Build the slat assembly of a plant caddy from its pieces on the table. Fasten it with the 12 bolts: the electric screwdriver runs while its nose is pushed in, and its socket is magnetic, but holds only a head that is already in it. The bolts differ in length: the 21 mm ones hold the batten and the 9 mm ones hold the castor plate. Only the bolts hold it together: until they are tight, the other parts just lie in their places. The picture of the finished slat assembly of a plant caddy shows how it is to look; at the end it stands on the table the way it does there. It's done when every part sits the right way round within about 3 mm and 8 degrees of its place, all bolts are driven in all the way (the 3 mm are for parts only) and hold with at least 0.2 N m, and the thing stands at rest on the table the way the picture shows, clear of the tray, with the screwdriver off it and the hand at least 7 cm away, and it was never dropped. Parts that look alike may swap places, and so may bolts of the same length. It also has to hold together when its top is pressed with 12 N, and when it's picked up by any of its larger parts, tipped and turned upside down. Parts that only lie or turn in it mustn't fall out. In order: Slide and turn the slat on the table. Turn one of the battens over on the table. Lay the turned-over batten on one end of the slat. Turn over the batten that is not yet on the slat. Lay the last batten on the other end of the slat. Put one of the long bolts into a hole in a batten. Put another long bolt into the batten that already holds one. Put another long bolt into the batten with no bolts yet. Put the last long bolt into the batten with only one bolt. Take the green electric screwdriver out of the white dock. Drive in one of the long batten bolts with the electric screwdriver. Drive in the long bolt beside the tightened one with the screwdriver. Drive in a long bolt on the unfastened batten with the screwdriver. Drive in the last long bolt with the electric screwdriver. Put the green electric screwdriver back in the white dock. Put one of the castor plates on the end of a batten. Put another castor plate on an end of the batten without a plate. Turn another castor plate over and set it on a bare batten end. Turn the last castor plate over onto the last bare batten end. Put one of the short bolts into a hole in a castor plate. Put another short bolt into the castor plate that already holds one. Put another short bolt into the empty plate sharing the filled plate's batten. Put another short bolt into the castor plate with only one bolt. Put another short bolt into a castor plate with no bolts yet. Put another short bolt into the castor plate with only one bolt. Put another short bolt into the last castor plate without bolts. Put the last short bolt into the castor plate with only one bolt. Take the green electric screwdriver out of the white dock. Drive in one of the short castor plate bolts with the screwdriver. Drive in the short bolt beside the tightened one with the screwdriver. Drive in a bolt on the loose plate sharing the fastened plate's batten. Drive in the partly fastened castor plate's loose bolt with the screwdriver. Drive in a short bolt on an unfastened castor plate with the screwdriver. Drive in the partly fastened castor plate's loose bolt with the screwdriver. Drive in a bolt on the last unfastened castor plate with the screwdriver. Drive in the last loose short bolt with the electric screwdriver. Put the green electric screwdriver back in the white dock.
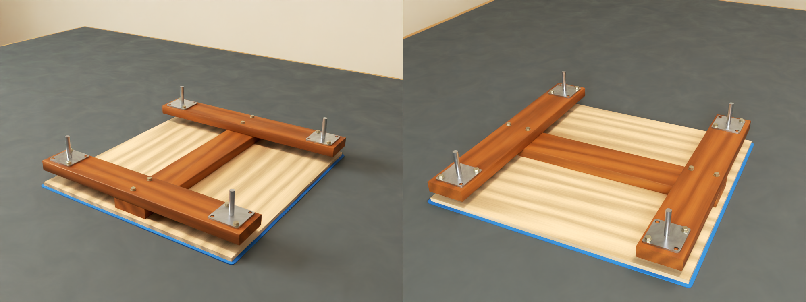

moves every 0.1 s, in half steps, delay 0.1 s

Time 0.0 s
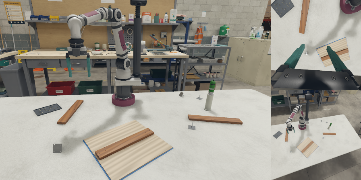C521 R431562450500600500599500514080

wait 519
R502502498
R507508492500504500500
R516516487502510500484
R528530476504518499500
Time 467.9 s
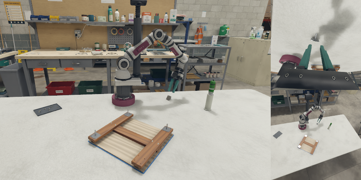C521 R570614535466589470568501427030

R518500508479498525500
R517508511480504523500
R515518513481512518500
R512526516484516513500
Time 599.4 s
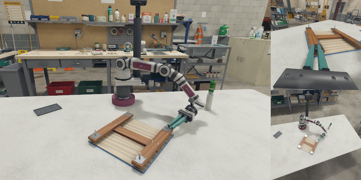C521 R547619426423523440438499579011

hold
hold
hold
hold
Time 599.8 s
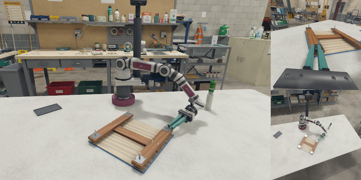C521 R547619426423523440438499579011

hold
hold
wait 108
R502498500
R502494502
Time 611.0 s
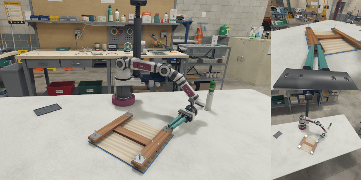C521 R548619426423523440438499579011

R503488504
R505482503
R505474503
R498468500503498504500
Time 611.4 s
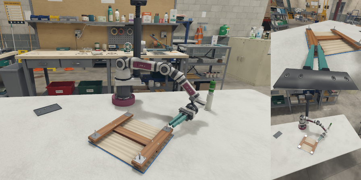C521 R548616427423523440438499578011

R489468496504494509500
R478470492507492515500
R467476489512488520500
R458482486515484523500
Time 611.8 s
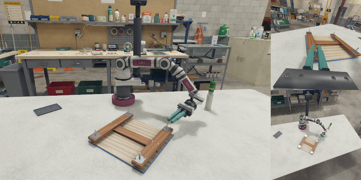C521 R544609425426519436433487573011

R452488486517484525500
R450490486520484527500
R447490489521482524500
R443490490525482521500
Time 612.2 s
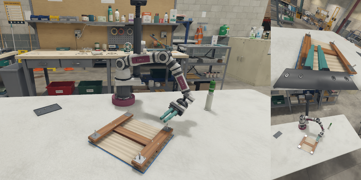C521 R535607422431516430429467562011

R439492490526484519500
R435492491528484517500
R429492494530484514500
R422492498533486510500
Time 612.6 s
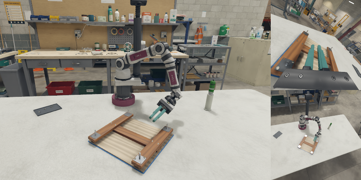C521 R519605420440523424427445541011

R417492503534488505500
R412494508535490499500
R409494513535494493500
R406496520534496487500
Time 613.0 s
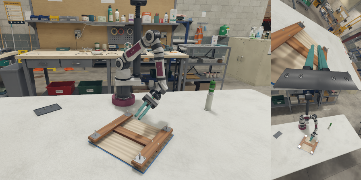C521 R502603421446540426425438521011

R405498526531500481500
R406498528528504478500
R406498528523506475500
R406498528521510471500
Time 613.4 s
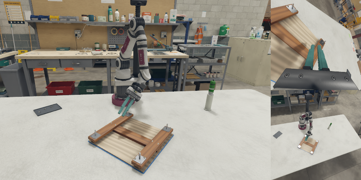C521 R479603427456565438414449507011

R406498528518514470500
R404498528514514470500
R405498532512516471500
R405500536512516471500
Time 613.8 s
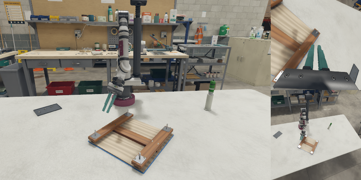C521 R459603434468581450406469511011

R408502538510514471500
R408504540511514473500
R408506540511512475500
R405508536511510475500
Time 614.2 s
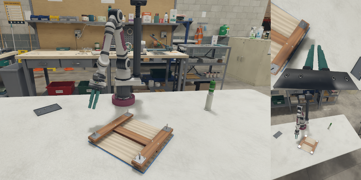C521 R442602441481589459402487517011

R401512533510506478500
R399514533510502480500
R398510531510498481500
R398508531509496486500
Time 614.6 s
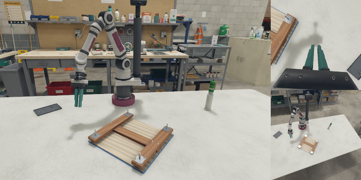C521 R422604448497594465402504518011

R399510533510494488500
R400512537510492490500
R400514541511490494500
R403514545511488496500
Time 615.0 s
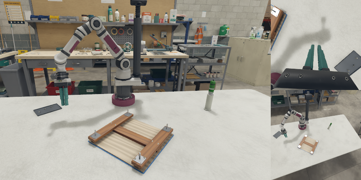C521 R401606456509595472402514513011

R404514547512488498500
R404514551514486499500
R407516552515486501500
R408518556515488503500
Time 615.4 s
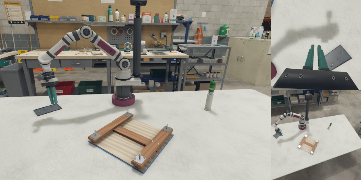C521 R381609467516597482401517504011

R409516562515488505500
R413516565516490507500
R423522563516492507500
R437530552514494507500
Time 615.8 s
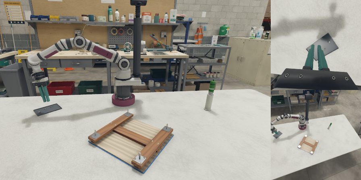C521 R361613482515599495401515497011

R455538538509494506500
R472542522505496505500
R486542509
R494538501
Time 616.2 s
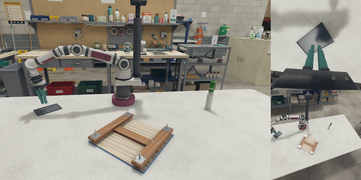C521 R355621488513599500401513494011

R498526498
R500514498
hold
hold
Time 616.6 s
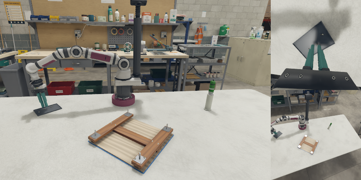C521 R355626488512599500401512494011

R498500500
hold
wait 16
R501502496502502500500
R500504492502504500500
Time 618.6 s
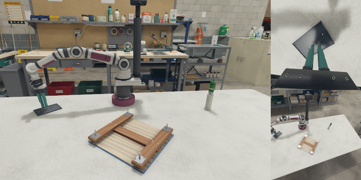C521 R354626488512599500401512494011

R500508488500504500500
R497512486500504500500
R498514490500504500500
R499514496
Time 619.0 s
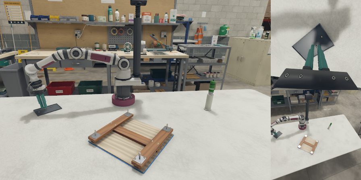C521 R354627485513599501401513497011

R500512500
R500508500
R500506500
R500504500500500500489
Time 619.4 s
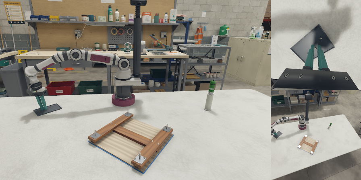C521 R354630485512599500401512498011

R500502500
hold
hold
hold
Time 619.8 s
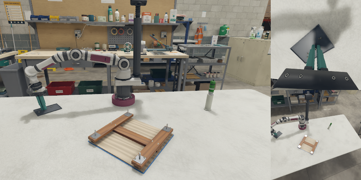C521 R354630485512599500401512498006

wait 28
R500502500
R500498500
R500492500
R500482500
R504474497498500500500
R511468492496504499500
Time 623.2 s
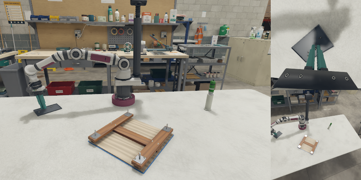C521 R354627485512599500401512498006

R520466479494508499500
R533470464489512498500
R547476451485518497500
R561482440481526498500
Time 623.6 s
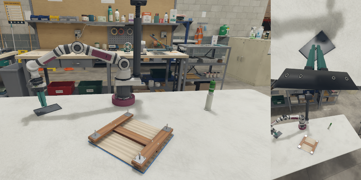C521 R360620479512599493401512505006

R570486436479530498500
R577488437482532500500
R579488439484532501500
R580488440485532505500
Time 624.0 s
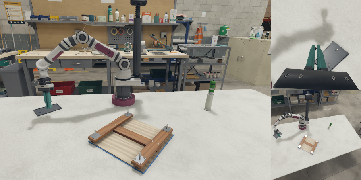C521 R375618465507597478404513525006

R580488442485532507500
R583488446488532509500
R584488450490532512500
R584490450492528518500
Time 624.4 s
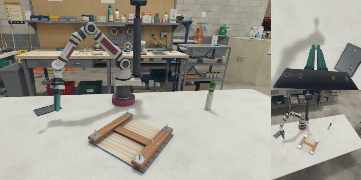C521 R393615453493595468412510547006

R583490448492524522500
R580490451495522524500
R574490454495518526500
R571490450494514528500
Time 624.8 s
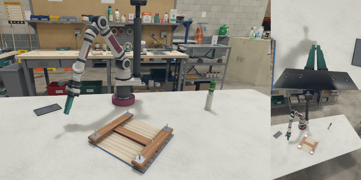C521 R410613443471590467422497562006

R569488449492512530500
R567488447492510530500
R563490448490508533500
R561492450489508533500
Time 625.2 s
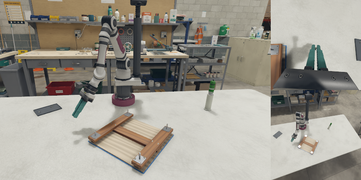C521 R425611432448579467430483570006

R560492453486508531500
R558492455484508532500
R556492456480510531500
R555490460477512527500
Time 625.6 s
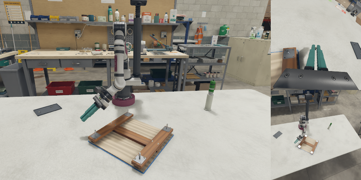C521 R438609422428559464441475577006

R553490462477514525500
R550494467476514521500
R549498471473516518500
R546498474472516514500
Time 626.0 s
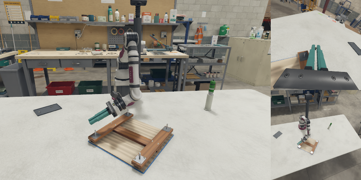C521 R450608415415539465455480587006

R543502479474516512500
R536512486477514509500
R527520492483510506500
R516530497488506502500
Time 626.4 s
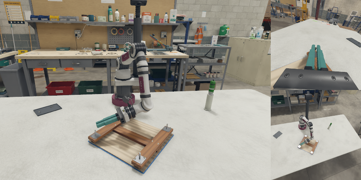C521 R459610411408525470468494594006

R506534499
R502532500
R500526500
R500518500
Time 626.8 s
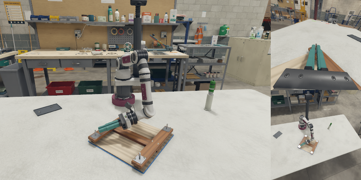C521 R460616411407523470469496595006

R500510500
hold
hold
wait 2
R500500500498500500500
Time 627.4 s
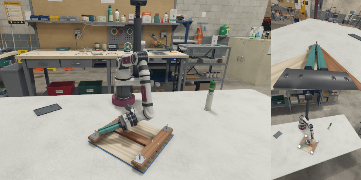C521 R460618411408524470468496595006

hold
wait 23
R502502500
R502506498
R502508498
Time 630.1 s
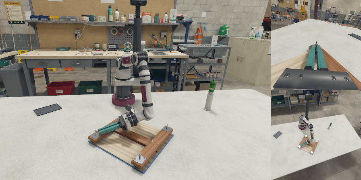C521 R460618411408524470468497595006

R502508498
R500506500
hold
hold
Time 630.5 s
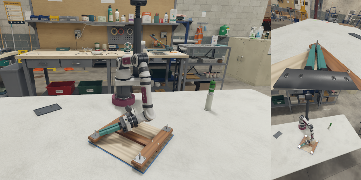C521 R460619410408523470468497595006

hold
hold
R500500500502500500514
R500500500502500500505
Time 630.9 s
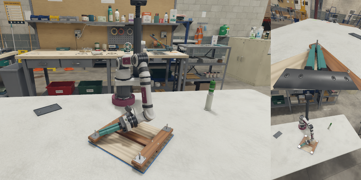C521 R460619410408524470468497595006

hold
hold
hold
hold
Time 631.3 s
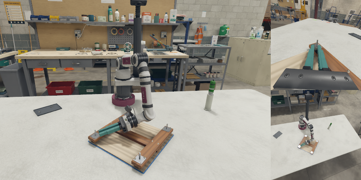C521 R460619410408524470468496595011

hold
hold
hold
hold
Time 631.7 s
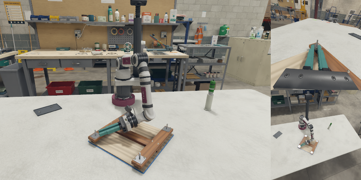C521 R460619410408524470468496595011

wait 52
R502498502
R502494502
R504488501
R504484501
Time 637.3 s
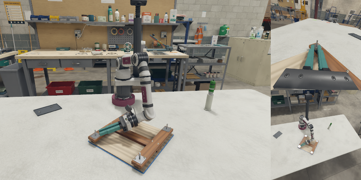C521 R461618411408524470468496595011

R502476502
R498468502502498500500
R487466505505494497500
R473466506511492492500
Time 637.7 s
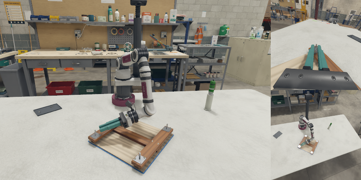C521 R460612411409526468466495594011

R457470511514488487500
R447476519514486481500
R440484527515486474500
R438488533514488470500
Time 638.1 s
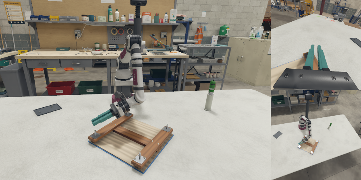C521 R451607414416539463457491590011

R436488538510494467500
R437488540505498464500
R434490538501500465500
R434490538499502465500
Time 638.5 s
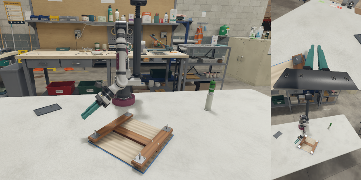C521 R437604422431561462450498587011

R433492541497504464500
R432492545497506464500
R432494545497506466500
R429498543497506466500
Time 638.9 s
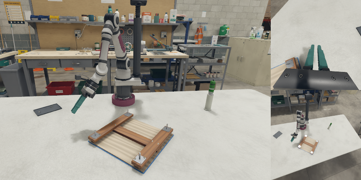C521 R422603432449577461454514588011

R425502544497506466500
R422502545497506468500
R420506547500502471500
R418510548503500473500
